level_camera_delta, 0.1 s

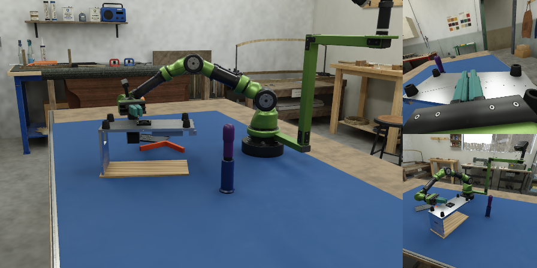R -218 273 1238, 37 -2 -93, -93 0 -37, 6. Camera 473, 0 27 96, 100 -1 0

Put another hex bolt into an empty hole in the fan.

R500500500500500500499
